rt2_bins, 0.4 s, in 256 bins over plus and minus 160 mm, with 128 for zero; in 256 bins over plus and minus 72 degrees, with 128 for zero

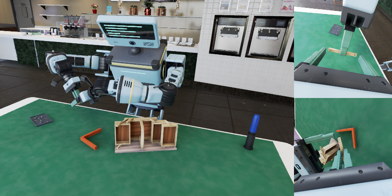R 471 -189 964, 20 54 -82, -28 -77 -58, 8. L 478 -167 970, -27 -76 -59, -94 34 -1, 103. Base. Camera 1277 437 1386, -89 -27 -38, -31 95 3

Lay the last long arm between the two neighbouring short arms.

0 128 128 128 128 128 128 241 126 121 123 128 128 128 16 128 128 128
